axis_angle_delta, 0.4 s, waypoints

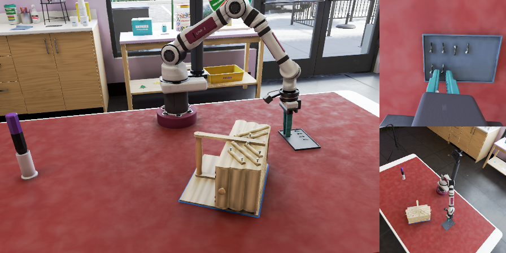R 241 387 16, 0 7 -100, 99 -10 -1, 13. Camera 1202 -152 570, -88 15 -45, 18 98 -2

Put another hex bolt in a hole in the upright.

position: -0.1 0.0 0.6; rotation: -0.13 -0.57 0.81 0.9; gripper: 0.0
